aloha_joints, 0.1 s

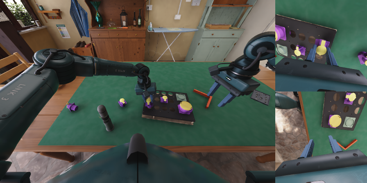R joints 97 75 -83 119 -82 101 -56, 369 -332 242, -1 0 -100, 98 18 -1, 50. L joints 95 5 -111 75 -70 59 54, 479 -68 100, -4 -24 -97, 16 95 -25, 31. Torso joints 361. Base. Head 0 44. Camera 111 0 533, 72 0 -70, 0 -100 0
[1.655, 0.090, -1.945, 1.310, -1.227, 1.038, 0.935, 0.28, 1.686, 1.312, -1.447, 2.073, -1.425, 1.761, -0.974, 0.46, 0.361, 0.000, 0.000, 0.000, 0.001, 0.769]

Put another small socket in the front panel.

[1.651, 0.099, -1.947, 1.319, -1.231, 1.025, 0.942, 0.00, 1.686, 1.311, -1.447, 2.073, -1.425, 1.761, -0.973, 0.46, 0.361, 0.000, 0.000, 0.000, 0.001, 0.768]
